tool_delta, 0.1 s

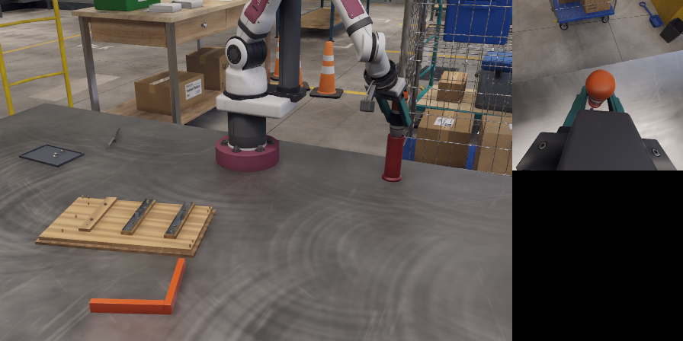R 332 406 1187, 42 79 45, 73 0 -68, 34. Camera 1318, 0 41 91, 100 1 0

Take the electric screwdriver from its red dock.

R505499493500500500490
